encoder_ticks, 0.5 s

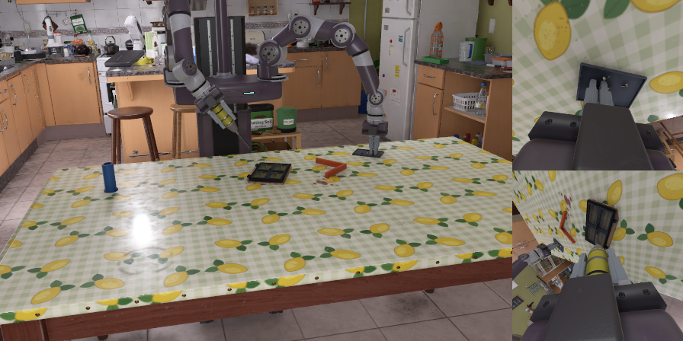R joints -1 16 38 100 60 43 -50, 403 -50 218, 0 59 -81, -1 -81 -59, 37. L joints 61 51 38 68 0 23 -96, 263 561 15, 0 0 -100, -58 -82 0, 7. Torso joints 745. Base. Camera 2035 -252 602, -93 17 -33, 19 98 -3
2037,2225,2482,3190,2729,2537,1477,37,2747,2633,2478,2818,2044,2309,954,7,745,0,0,2048

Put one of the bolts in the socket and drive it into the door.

2037,2225,2482,3191,2729,2538,1478,27,2749,2634,2477,2817,2049,2310,948,0,745,0,0,2048
